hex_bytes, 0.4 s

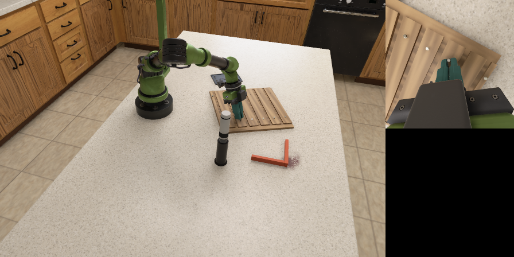R 203 734 927, 25 93 -25, -72 1 -70, 6. Camera 772, 1 66 75, 100 -1 0

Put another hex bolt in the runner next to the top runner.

7F480E834800800800FF7
